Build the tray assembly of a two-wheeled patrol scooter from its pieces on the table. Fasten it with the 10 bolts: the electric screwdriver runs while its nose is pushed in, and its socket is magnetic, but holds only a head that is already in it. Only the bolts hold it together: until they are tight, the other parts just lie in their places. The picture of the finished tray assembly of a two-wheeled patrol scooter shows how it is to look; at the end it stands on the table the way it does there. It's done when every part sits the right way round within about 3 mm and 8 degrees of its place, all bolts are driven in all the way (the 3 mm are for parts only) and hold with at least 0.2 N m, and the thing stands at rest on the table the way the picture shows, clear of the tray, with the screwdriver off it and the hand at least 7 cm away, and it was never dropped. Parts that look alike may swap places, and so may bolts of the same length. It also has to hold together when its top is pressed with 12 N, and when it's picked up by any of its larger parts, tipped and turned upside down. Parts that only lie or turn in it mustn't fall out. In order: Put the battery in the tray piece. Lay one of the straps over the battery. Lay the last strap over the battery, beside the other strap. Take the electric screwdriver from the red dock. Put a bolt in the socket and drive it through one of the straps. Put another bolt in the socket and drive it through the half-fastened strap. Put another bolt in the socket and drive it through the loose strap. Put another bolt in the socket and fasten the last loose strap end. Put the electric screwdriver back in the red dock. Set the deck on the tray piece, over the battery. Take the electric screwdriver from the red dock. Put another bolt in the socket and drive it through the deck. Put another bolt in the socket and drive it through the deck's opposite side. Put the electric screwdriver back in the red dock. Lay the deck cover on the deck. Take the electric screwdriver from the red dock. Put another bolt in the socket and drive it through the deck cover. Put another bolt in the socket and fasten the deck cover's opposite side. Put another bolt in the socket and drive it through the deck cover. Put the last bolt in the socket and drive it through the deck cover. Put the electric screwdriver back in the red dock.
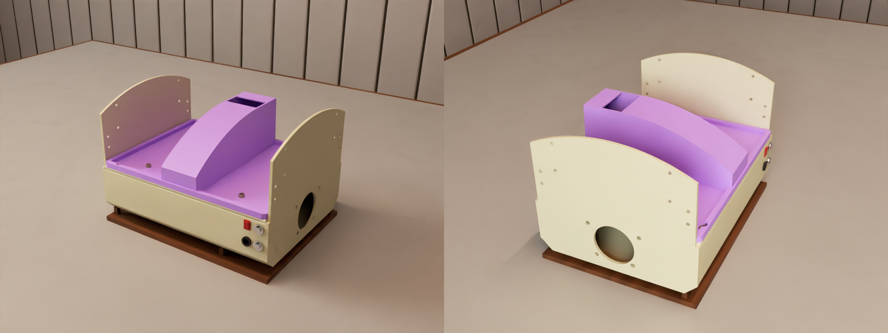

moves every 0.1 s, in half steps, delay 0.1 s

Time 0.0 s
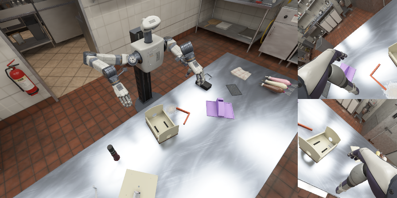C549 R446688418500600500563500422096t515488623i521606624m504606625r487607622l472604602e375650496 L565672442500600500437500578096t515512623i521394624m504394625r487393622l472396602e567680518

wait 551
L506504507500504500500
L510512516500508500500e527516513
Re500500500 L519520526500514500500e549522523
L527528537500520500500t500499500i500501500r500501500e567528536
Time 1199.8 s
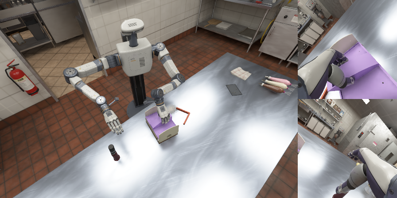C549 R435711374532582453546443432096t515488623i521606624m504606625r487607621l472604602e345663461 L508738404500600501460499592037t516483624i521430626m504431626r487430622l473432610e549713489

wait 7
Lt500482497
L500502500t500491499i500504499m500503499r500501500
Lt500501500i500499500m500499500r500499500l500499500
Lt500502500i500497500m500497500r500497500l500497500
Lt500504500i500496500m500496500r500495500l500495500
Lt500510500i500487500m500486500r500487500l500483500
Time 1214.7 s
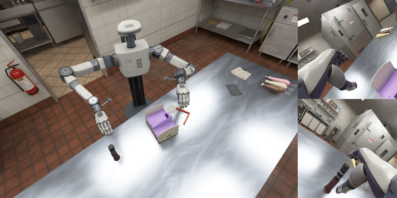C549 R415710371528582450541443429096t515488623i521606624m504606625r487607621l472604602e334663464 L535691401499582443501557582076t515499624i521408625m504408625r487407622l472407608e579704513

B521455436
B525452430
B531451426
L498500499 B534451424
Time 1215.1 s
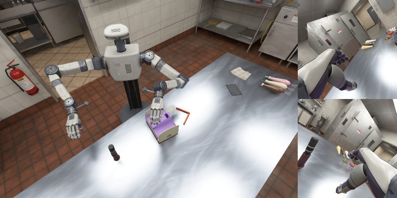C549 R362711367518582445525442422096t515488623i521606624m504606625r487607621l472604602e303663473 L486691372488582444517557580076t515499624i521408625m504408625r487407622l472407608e553704476

B536453425
B537458428
B537463431
B534469439
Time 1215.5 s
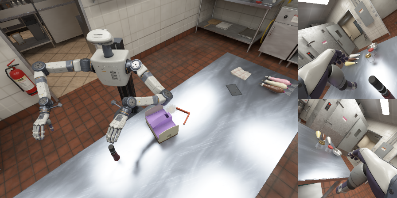C549 R305711370505582443507443418096t515488623i521606624m504606625r487607621l472604602e272663488 L428691347476582449535557574076t515499624i521408625m504408625r487407622l472407608e516704433

B530475447
B526481457
B520486467
B513492480
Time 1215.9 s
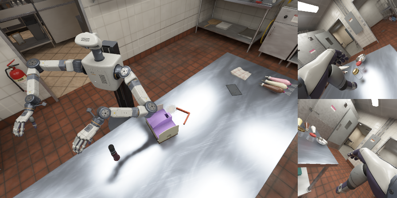C549 R271711377497582443495443418096t515488623i521606624m504606625r487607621l472604602e255663500 L388691336468582453546557568076t515499624i521408625m504408625r487407622l472407608e486704405

B505497492
hold
hold
hold
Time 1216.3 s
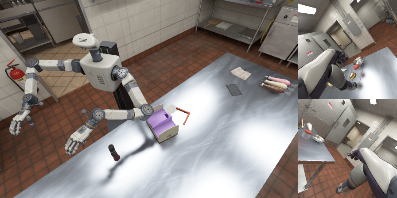C549 R267711379495582443493443418096t515488623i521606624m504606625r487607621l472604602e251663503 L383691335467582454548557567076t515499624i521408625m504408625r487407622l472407608e479704400

hold
hold
hold
hold
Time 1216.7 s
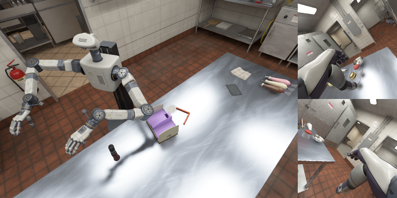C549 R266711378495582443493443418096t515488623i521606624m504606625r487607621l472604602e251663503 L383691334467582454548557567076t515499624i521408625m504408625r487407622l472407608e479704400

hold
hold
hold
hold
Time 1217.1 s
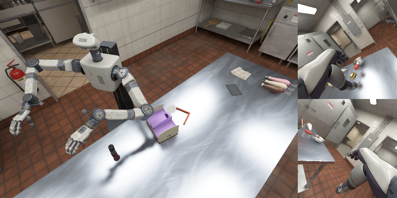C549 R266711378495582443493443418096t515488623i521606624m504606625r487607621l472604602e251663503 L383691334467582454548557567076t515499624i521408625m504408625r487407622l472407608e479704400

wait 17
L500498500499500497500
L503492499496500494500
L506484496493502486500t500503500i500496500m500497500r500496500l500496498
L511474496489504477500
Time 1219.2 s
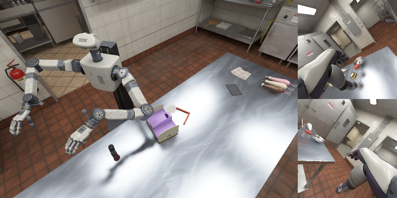C549 R266711378495582443493443418096t515488623i521606624m504606625r487607621l472604602e251663503 L383690334470582452550556566076t515499624i521408625m504408625r487407622l472407608e479702399

L517466497482504467500t500507500i500493500m500493500r500493499l500493497
L521460497478504457500
L527458495475506451500t500507500i500494500m500493500r500493500l499493497
L531462495475508446500l499496498
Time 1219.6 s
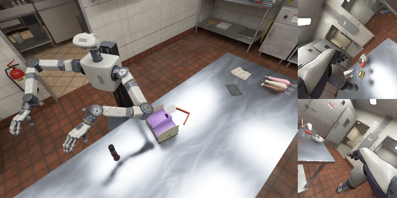C549 R266711378495582443493443418096t515488623i521606624m504606625r487607621l472604602e251663503 L387684333487581443564551558089t515505624i521401625m504401625r487401621l473402605e479696397

L535468496475508444500t500504499i500496499m500495500r500495500l500496498
L536472495475508444500
L537476496475508444500t500503499i500497499m500497500r500498500l500498499
L537482497475508444500l500499499
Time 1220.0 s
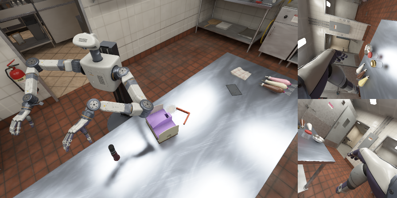C549 R266711379495582443493443418096t515488623i521606624m504606625r487607621l472604602e251663503 L396676331515568429584530546096t515510623i521396625m504396625r487395622l472397603e480687395

L533486500478508443500
L532488502478508443500
L532486502478508443500
L534486503481508442500e518472509
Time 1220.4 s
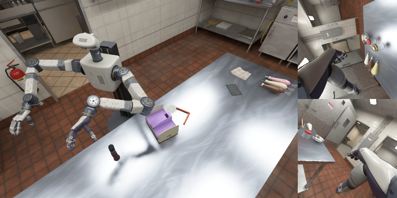C549 R266711379495582443493443418096t515488623i521606624m504606625r487607621l472604602e251663503 L405671331536540416593494537096t515513623i521394624m504394625r487394622l473399604e483680396

L534488503481510442500
L534488503482510440500
L532490502483508441500
L530492503483508441500
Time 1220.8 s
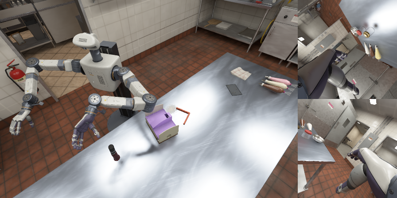C549 R266711379495582443493443418096t515488623i521606624m504606625r487607621l472604602e251663503 L412668331541514410587463534096t515513623i521394624m504394625r487394622l473399604e487677398

L529496505483508441500
L528496506485508442500
L529498509486506440500
L525502512486506440500
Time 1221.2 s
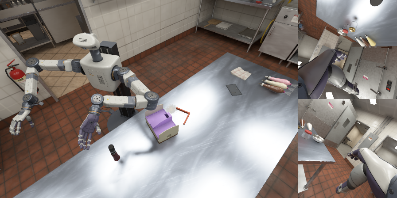C549 R266711379495582443493443418096t515488623i521606624m504606625r487607621l472604602e251663503 L418665332535485407566434535096t515513623i521394624m504394625r487394622l473399604e491675401

L523504513486508440500
L522506515489508439500
L521508516489506439500
L521512516489506439500e523494522
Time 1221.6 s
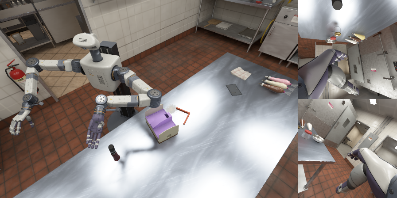C549 R266711378495582443493443418096t515488623i521606624m504606625r487607621l472604602e251663503 L422665335517463409532414540096t515513623i521394624m504394625r487394622l473399604e496674405

L517512515491504449500
L509506509495502473500
hold
hold
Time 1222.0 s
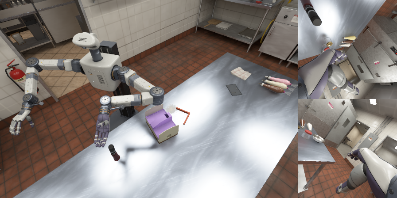C549 R266711379495582443493443418096t515488623i521606624m504606625r487607621l472604602e251663503 L425667338499454411503411546096t515513623i521394624m504394625r487394622l473399604e501674409

hold
hold
L500500500
hold
L505508504498500486500
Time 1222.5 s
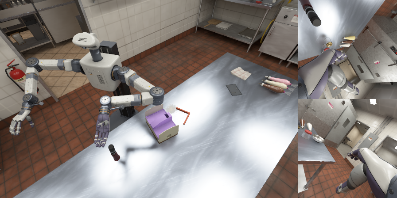C549 R266711379495582443493443418096t515488623i521606624m504606625r487607621l472604602e251663503 L425667338500454411503411546096t515513623i521394624m504394625r487394622l473399604e500674409

L511520514495502460500
L517530521491504443500
L518532522491504440500
L515538525491504438500
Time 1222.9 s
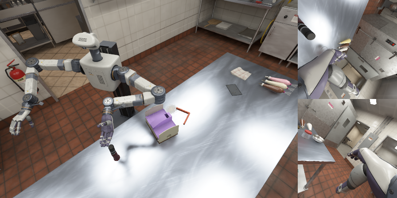C549 R266711379495582443493443418096t515488623i521606624m504606625r487607621l472604602e251663503 L427672342480453414472418551096t515513623i521394624m504394625r487394622l473399604e505675414

L514542527491504438500
L512550530491502438500
L513558533491502440500
L516564532492502441500
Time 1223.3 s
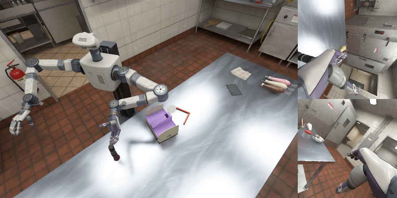C549 R266711379495582443493443418096t515488623i521606624m504606625r487607621l472604602e251663503 L429681347461460417444439556096t515513623i521394624m504394625r487394622l473399604e508677418

L517570530493500444500
L515576529494500446500
L511582527495500449500
L509586524494500455500
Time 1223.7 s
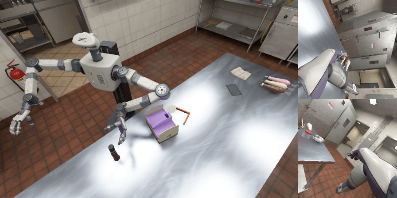C549 R266711379495582443493443418096t515488623i521606624m504606625r487607621l472604602e251663503 L432698354446476419425470559096t515513623i521394624m504394625r487394622l473399604e512680423

L505588518495500460500
L501578507496498467500e481518475
L495570497499498475500
L487552490499500484500
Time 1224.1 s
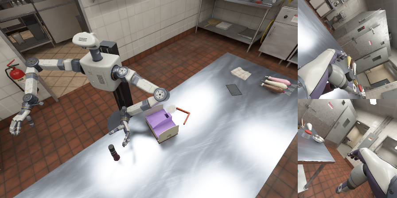C549 R266711379495582443493443418096t515488623i521606624m504606625r487607621l472604602e251662503 L433716357442489419419495559096t515513623i521394624m504394625r487394622l473399604e510684421

L486540487500500491500
L488526488500500496500
L492516489
L497506492
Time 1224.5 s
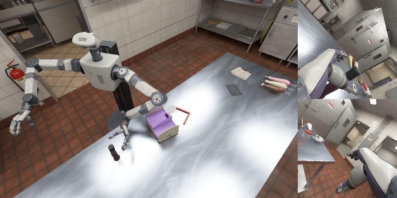C549 R266711378495582443493443418096t515488623i521606624m504606625r487607621l472604602e251662503 L430724355441492420419500559096t515513623i521394624m504394625r487394622l473399604e505688416

hold
L500500500
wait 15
L498500495
L493498488
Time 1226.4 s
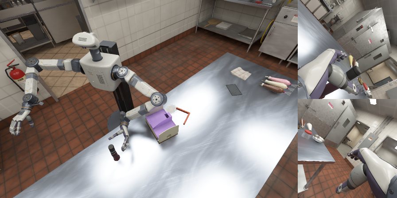C549 R266711379495582443493443418096t515488623i521606624m504606625r487607621l472604602e251662503 L430724354441493419419500559096t515513623i521394624m504394625r487394622l473399604e504688415

L482498476
L471496462
L466496451
L460492444
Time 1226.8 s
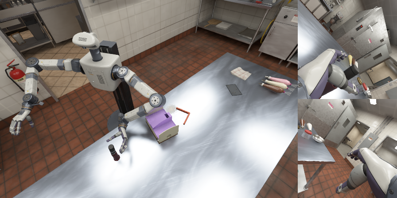C549 R266711379495582443493443418096t515488623i521606624m504606625r487607621l472604602e251662503 L426724349441492419419500559096t515513623i521394624m504394625r487394622l473399604e501689412

L460494444501500498500
L463494447
L471496458
L477496469
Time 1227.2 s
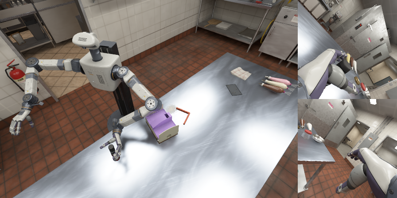C549 R266711378495582443493443418096t515488623i521606624m504606625r487607621l472604602e251662503 L418723337441493420419500559096t515513623i521394624m504394625r487394622l473399604e494691406

L484498482
L491498491
Le494494495
hold
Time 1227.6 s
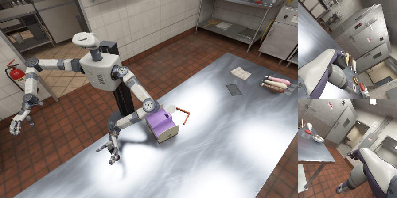C549 R266711378495582443493443418096t515488623i521606624m504606625r487607621l472604602e251662503 L414722332441493419419501559096t515513623i521394624m504394625r487394622l473399604e490691403

hold
hold
hold
hold
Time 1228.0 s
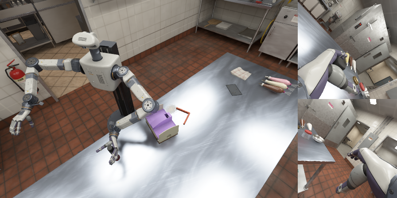C549 R266711379495582443493443418096t515488623i521606624m504606625r487607621l472604602e251662503 L414722332441493419419501559096t515513623i521394624m504394625r487394622l473399604e490691403

hold
Lm501500500r500505501
Li501500500r500528499l500512504
Li502500500m502500500r502560477l504544500
Li502500500r503558451l506560476
Lr501533450l505546452
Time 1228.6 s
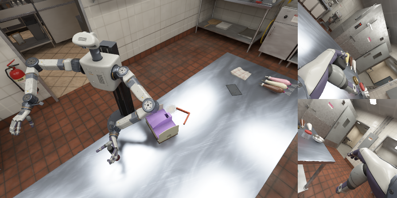C549 R266711379495582443493443418096t515488623i521606624m504606625r487607621l472604602e251662503 L414722332441493419419501559096t515513623i523394624m505394625r490441611l476430610e490691403

Lr501508470l501517457
Lr501500487l501501480
Lr500500489l501499487
Lr500499488l501498486
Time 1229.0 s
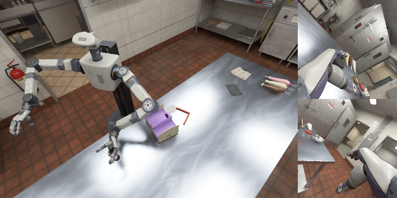C549 R266711378495582443493443418096t515488623i521606624m504606625r487607621l472604602e251662503 L414722332441493419419501559096t515513623i523394624m506394625r490461576l478463574e490691402

Lt500495501i500510501m501508500r500499489l500498484
Li500516501m501512500r500499490l500498485
Lt500496501i500514501m500512500r500499491l500498486
Li500505500m500505500
